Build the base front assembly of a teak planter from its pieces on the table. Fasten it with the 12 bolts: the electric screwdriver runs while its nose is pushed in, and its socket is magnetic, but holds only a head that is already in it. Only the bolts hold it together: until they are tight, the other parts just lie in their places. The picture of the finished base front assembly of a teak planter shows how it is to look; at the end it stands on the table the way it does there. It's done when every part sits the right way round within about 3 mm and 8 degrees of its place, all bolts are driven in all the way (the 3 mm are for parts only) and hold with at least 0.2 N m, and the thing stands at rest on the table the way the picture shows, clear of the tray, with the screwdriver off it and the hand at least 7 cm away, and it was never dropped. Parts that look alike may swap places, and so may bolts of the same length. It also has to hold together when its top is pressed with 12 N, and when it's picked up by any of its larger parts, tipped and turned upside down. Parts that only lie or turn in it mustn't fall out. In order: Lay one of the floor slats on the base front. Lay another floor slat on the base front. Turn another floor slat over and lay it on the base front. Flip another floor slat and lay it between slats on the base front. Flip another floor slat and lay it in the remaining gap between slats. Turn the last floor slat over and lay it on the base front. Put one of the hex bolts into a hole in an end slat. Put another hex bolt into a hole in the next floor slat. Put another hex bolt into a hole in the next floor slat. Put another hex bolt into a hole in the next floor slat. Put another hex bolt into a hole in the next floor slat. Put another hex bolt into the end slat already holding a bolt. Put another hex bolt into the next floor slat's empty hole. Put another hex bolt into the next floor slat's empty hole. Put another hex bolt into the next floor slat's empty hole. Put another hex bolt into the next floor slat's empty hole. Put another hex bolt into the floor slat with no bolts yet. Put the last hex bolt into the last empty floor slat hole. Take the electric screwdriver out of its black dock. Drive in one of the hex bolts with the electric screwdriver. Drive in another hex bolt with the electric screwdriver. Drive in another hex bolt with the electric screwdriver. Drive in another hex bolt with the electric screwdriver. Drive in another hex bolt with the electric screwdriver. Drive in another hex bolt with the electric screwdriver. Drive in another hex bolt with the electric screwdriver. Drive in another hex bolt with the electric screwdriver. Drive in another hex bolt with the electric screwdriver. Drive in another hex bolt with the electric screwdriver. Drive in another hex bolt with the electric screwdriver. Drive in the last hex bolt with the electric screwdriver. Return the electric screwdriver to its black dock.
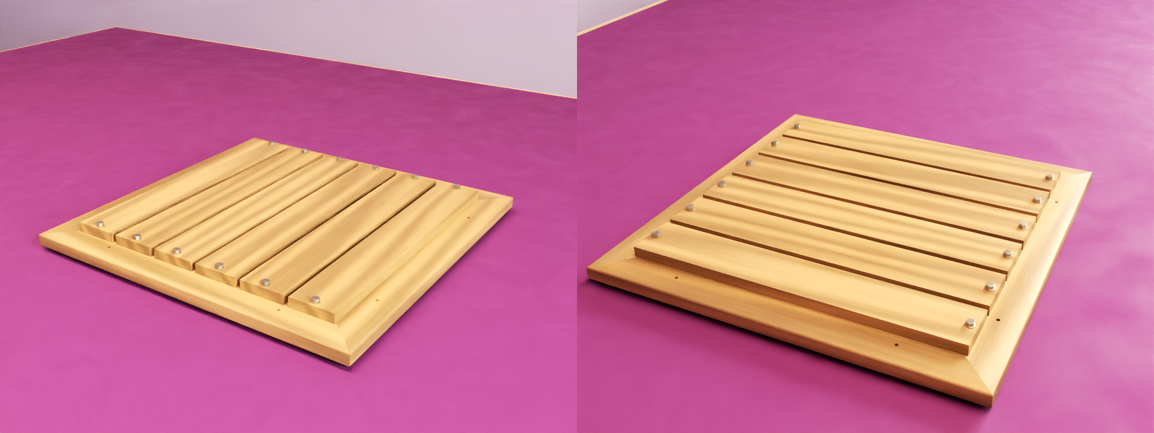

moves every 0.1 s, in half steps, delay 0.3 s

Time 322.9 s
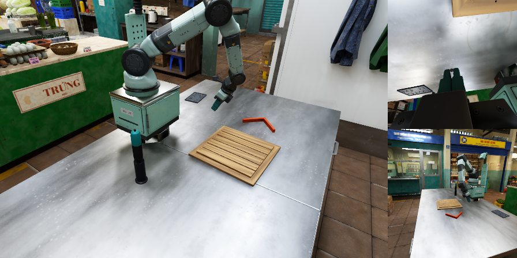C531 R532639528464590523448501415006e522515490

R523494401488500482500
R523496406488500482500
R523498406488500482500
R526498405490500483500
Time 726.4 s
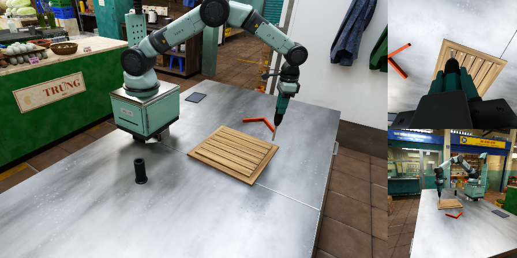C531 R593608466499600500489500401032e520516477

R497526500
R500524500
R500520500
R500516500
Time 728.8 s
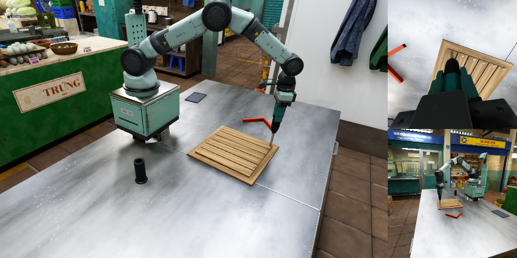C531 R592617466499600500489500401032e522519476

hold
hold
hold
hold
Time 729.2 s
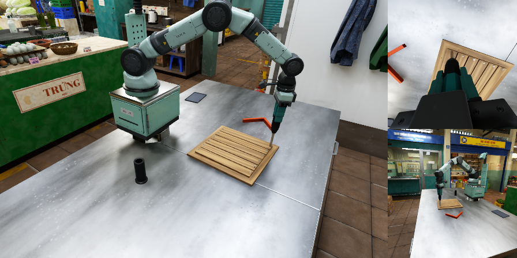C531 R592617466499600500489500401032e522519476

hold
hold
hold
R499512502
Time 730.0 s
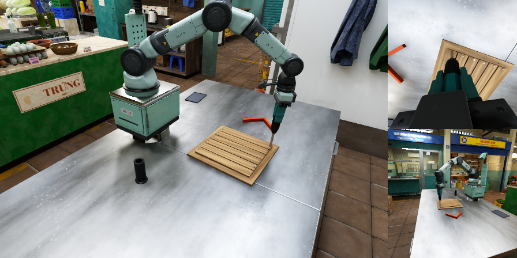C531 R592617466499600500489500401032e522519476

hold
hold
hold
R498512499
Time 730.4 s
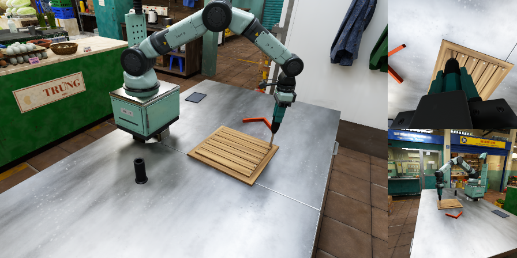C531 R592618466499600500489500401032e522519476

hold
hold
hold
hold
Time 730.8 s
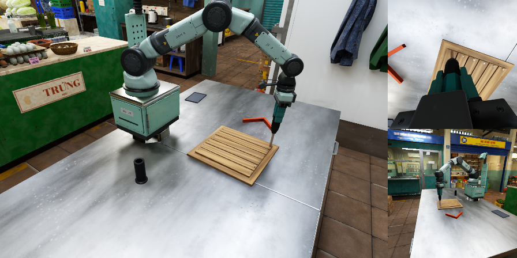C531 R592618466499600500489500401032e522520476

hold
hold
hold
hold
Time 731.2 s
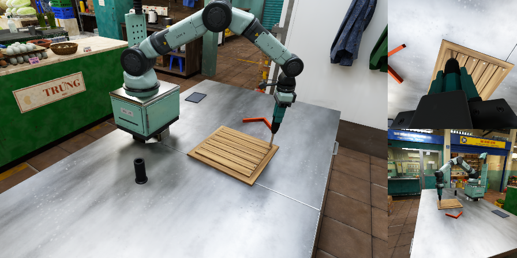C531 R592618466499600500489500401032e522520476

R497512500
hold
hold
hold
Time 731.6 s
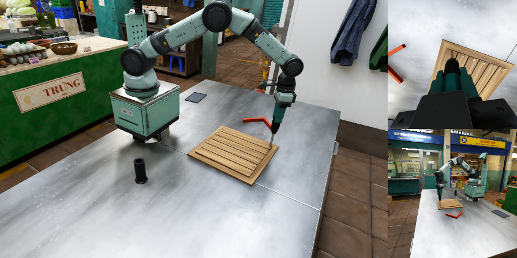C531 R592618466499600500489500401032e522520476

hold
hold
hold
R498512499
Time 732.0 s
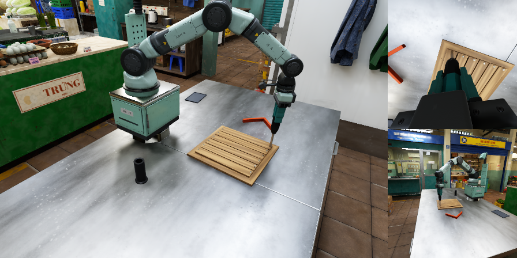C531 R592618466499600500489500401032e522520476

hold
hold
hold
hold
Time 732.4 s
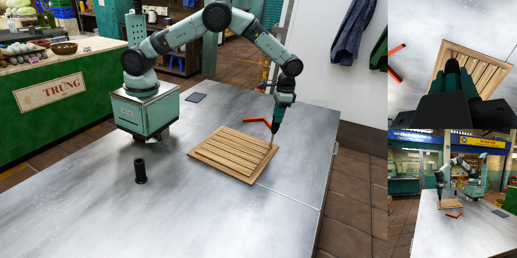C531 R592618466499600500490500400032e522520476

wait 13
R492506501496502495500
R479498505496502485500
R467496506495500477500
R459500505494500471500
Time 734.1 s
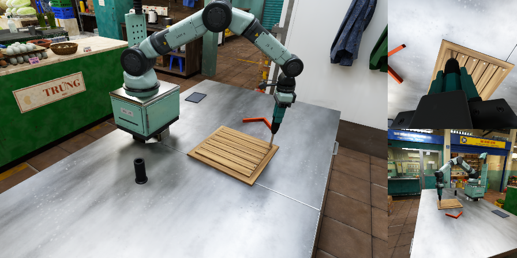C531 R592618466499600500489500401032e522520476

R458504507493500468500
R460508508492500470500
R470504508493500478500
R486496502
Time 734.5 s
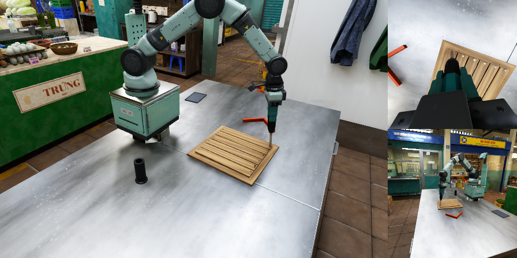C531 R585618468516599497489499401032e514507478

R497480500
R503460500500500503500
R508450496501500506500
R510458485502502514500
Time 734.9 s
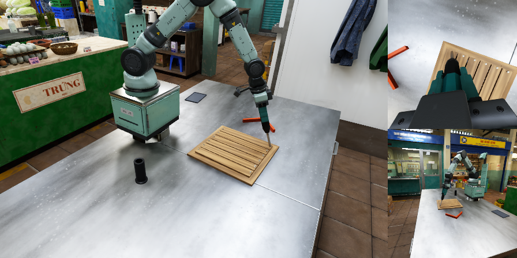C531 R579619469533594493488497401032e509501481

R513468475505500521500
R518476468506500526500
R519486467506500526500
R518492468505500523500
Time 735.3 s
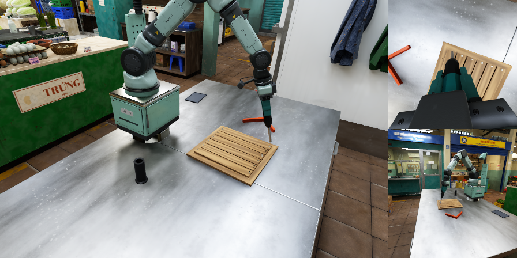C531 R581610468526596494488497401032e506499480

R515496472503500520500
R511500481502500514500
R506502487501500508500
hold
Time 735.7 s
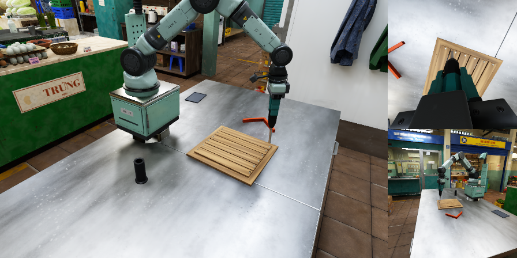C531 R584607460507600499489499401032e512506474

hold
R500498500500500500500
hold
hold
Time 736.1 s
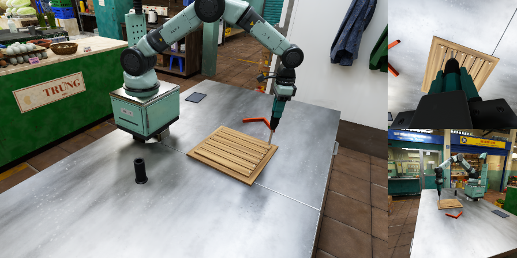C531 R586607458499600500489500401032e516512472

hold
hold
hold
hold
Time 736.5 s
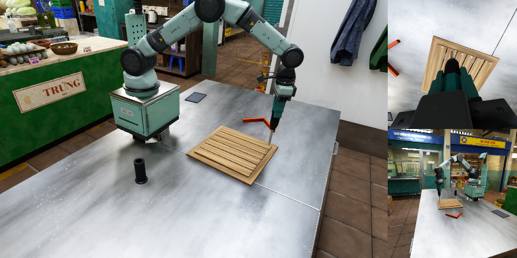C531 R586607458499600500489500401032e516512472

hold
hold
hold
hold
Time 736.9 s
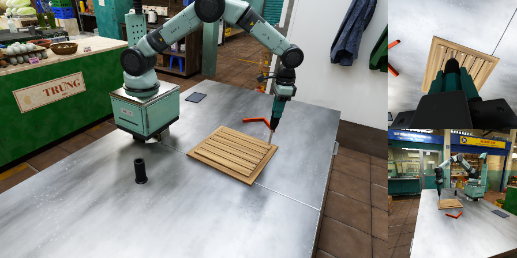C531 R586607458499600500489500401032e516512472

hold
hold
hold
hold
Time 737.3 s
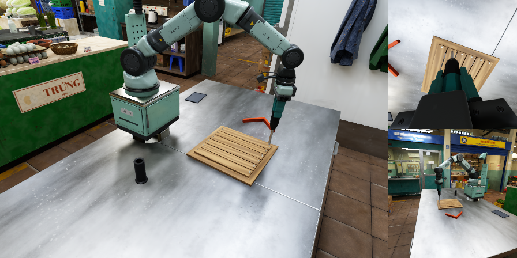C531 R586607458499600500489500401032e516512472

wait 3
R497504500
R490518500
R487526501
R493528500
R500524500
R500522500
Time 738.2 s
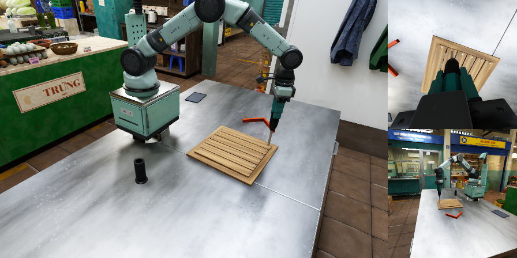C531 R585609458499600500489500401032e516512472

R500518500
R500514500
R498514499
hold
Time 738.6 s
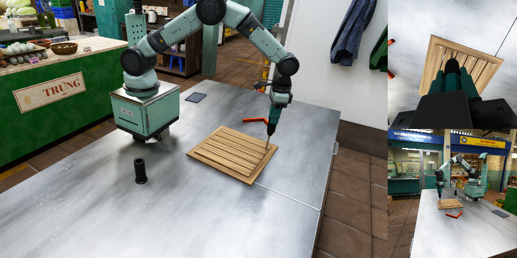C531 R584615458499600500489500401032e517514472

R497508500
hold
R497510500
hold
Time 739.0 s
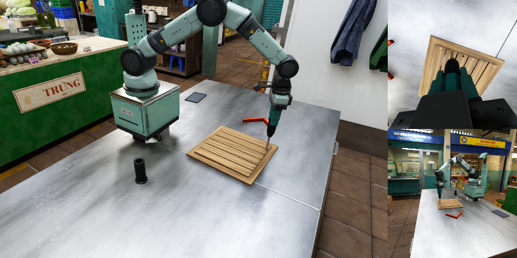C531 R585616458499600500489500401032e517515471

hold
R500512500
hold
hold
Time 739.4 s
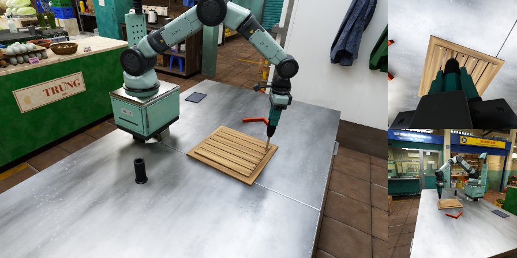C531 R585617458500600500489500401032e517514471

R497510500
hold
hold
R497512500
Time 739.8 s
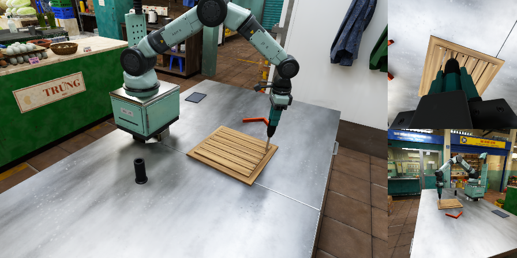C531 R585617458499600500489500401032e518515471

hold
hold
hold
hold
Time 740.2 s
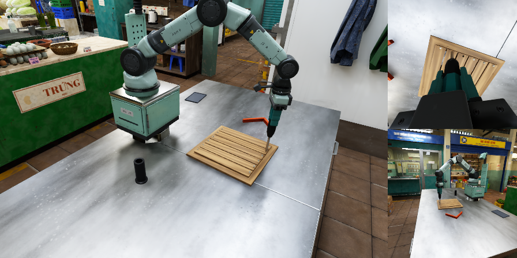C531 R585617458499600500489500401032e518515471

hold
hold
hold
hold
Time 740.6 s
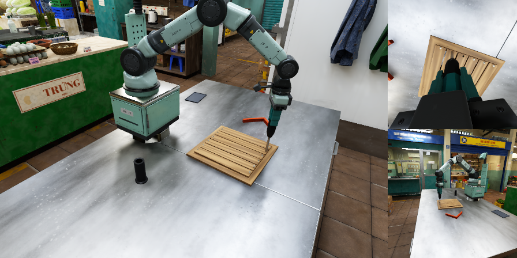C531 R585617458499600500489500401032e518515471

hold
R498512499
hold
hold
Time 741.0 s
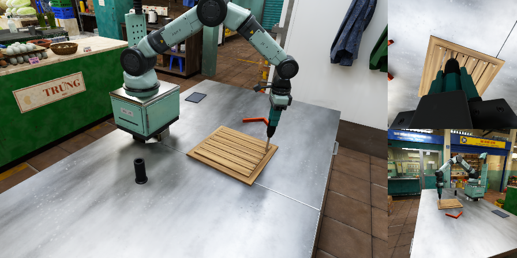C531 R585617458499600500489500401032e518515471

hold
hold
hold
hold
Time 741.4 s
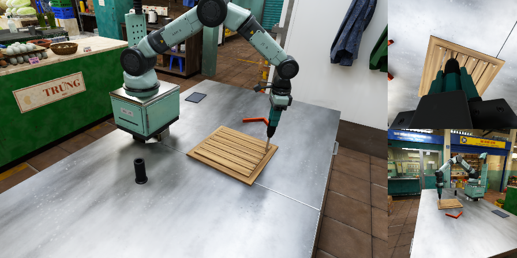C531 R585617458499600500489500401032e518515471

hold
R497512500
hold
hold
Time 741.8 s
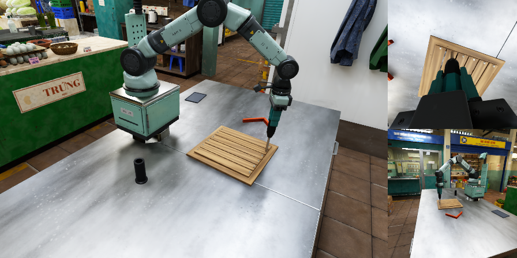C531 R585617458499600500489500401032e518515471

hold
hold
hold
hold
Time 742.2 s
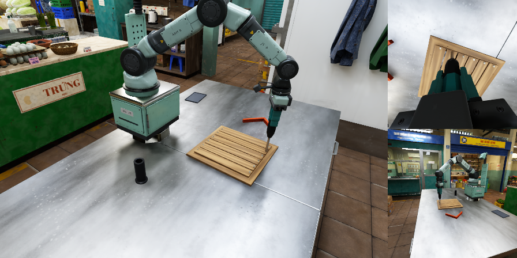C531 R585617458499600500489500401032e518515471

hold
hold
R499512502
hold
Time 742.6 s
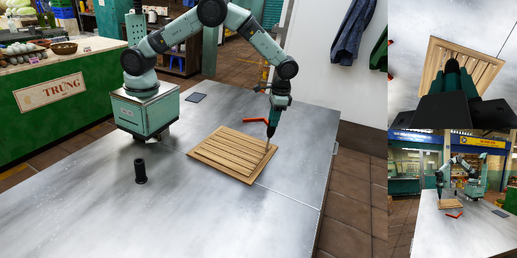C531 R585617458499600500489500401032e518515471

hold
hold
hold
hold
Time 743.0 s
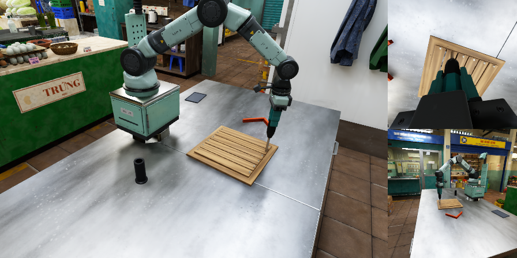C531 R585618458499600500489500401032e518515472

R497512500
hold
hold
hold
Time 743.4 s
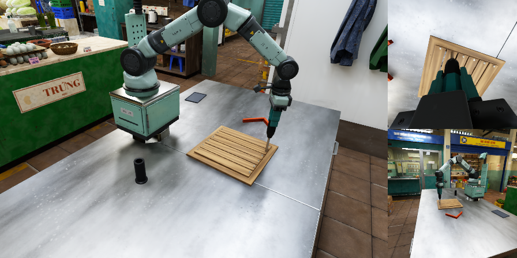C531 R585618458499600500489500401032e518515472

hold
hold
R498512499
hold
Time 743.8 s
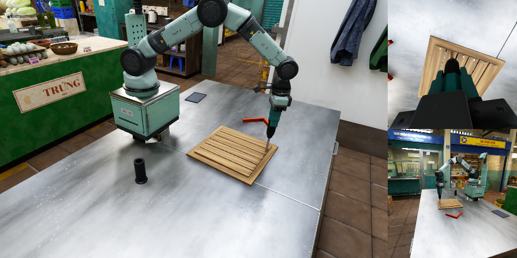C531 R585618458499600500489500401032e518515471

hold
hold
R497512500
hold
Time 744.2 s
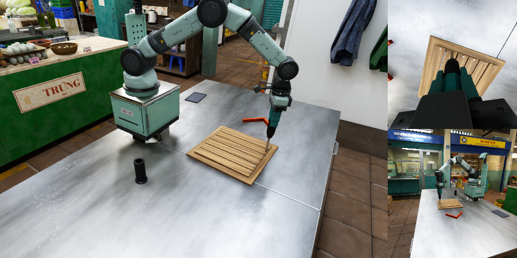C531 R585618458499600500489500401032e518515471

hold
hold
hold
hold
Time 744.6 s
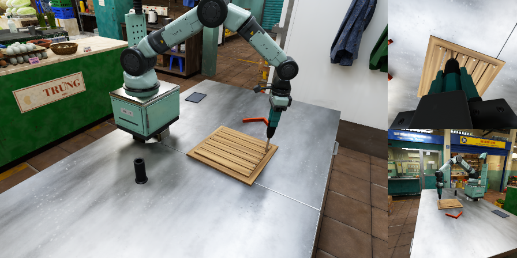C531 R585618458499600500490500401032e518515471

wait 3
Re507506507
hold
hold
R493508503498500496500
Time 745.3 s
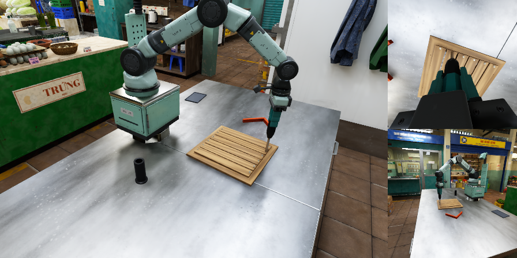C531 R585618458499600500489500401032e518515471

R482500504496500488500
R471496506493500478500
R463502508491500471500
R457506509490500469500
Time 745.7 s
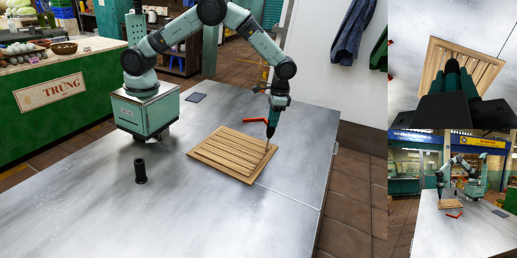C531 R584618458502600499489500401032e518514472

R457508509489500470500
R465506507492500477500
R482500502
R496484499
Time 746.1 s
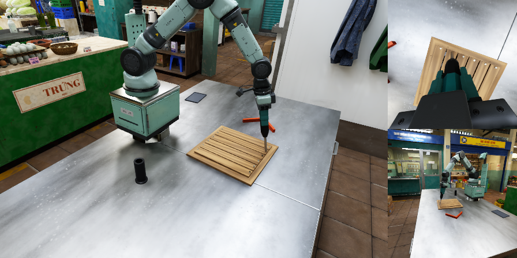C531 R575618460525596494488497401032e508502475

R503464500501502506500
R511450495501500506500
R509454484504500512500
R513464475506500519500
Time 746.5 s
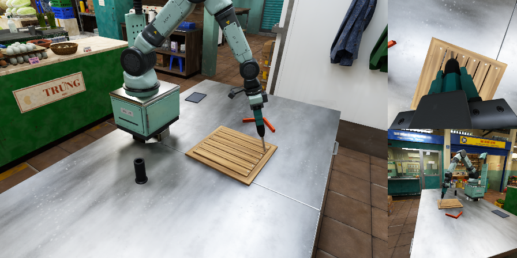C531 R572618460531595491488495401032e505498477

R519476467507500525500
R518486464507500525500
R516494467507500525500
R514498473505500521500
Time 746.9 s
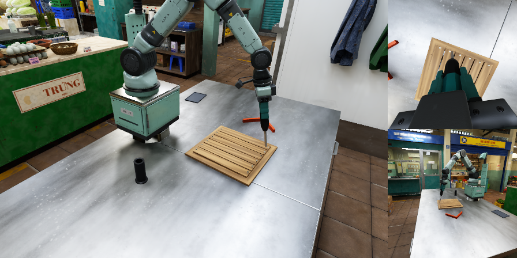C531 R575608456519598494488497401032e503497475

R508500481504500515500
R504498488501500508500
R502498494500500503500
R501498498
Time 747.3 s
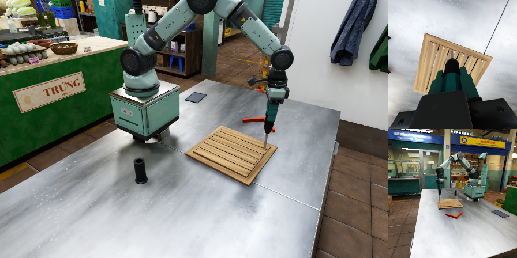C531 R578607450502600499488499401032e510505470

hold
hold
hold
hold
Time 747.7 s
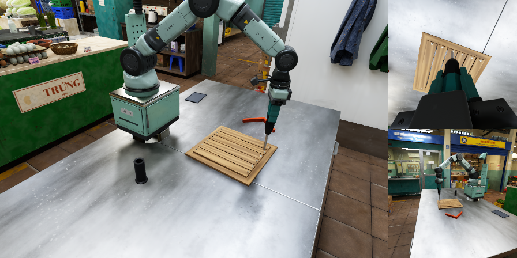C531 R578607449499600500488500401032e511508469

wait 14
R497504500
R491516499
R490526497
R494528498
R498526499
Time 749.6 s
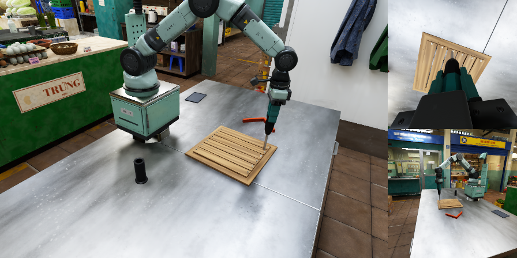C531 R578608449499600500488500401032e511508469

R500522500
R500518500
R500514500
R500512500
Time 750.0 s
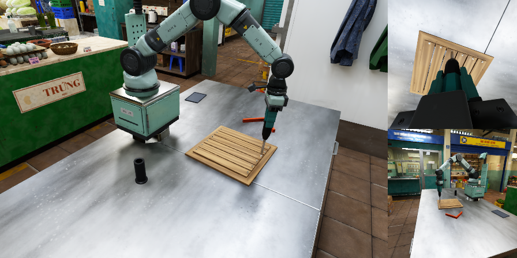C531 R577613448499600500488500401032e512510468

hold
hold
hold
R500510500
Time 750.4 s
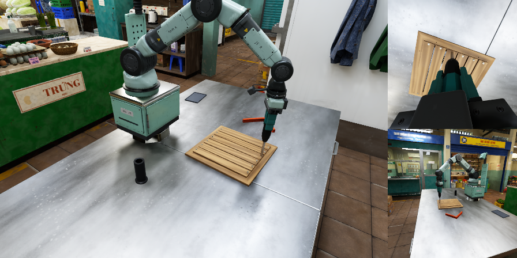C531 R577616448499600500488500401032e513511467

hold
R499510502500500500500
hold
hold
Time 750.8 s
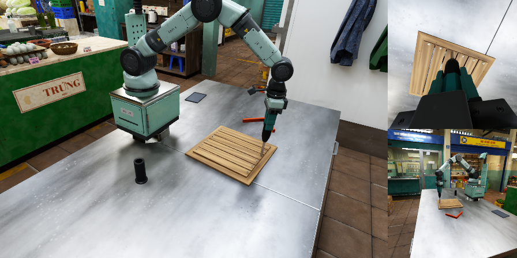C531 R577617448499600500488500401032e513511467

R497510500
hold
R499512502
hold
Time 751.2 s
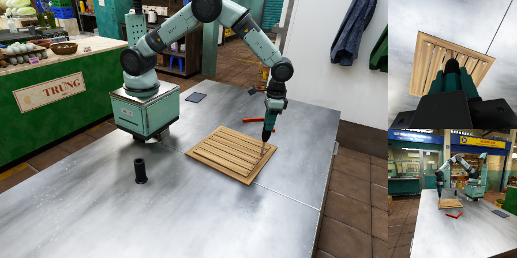C531 R577617448499600500488500401032e514511467

hold
R497510500
hold
hold
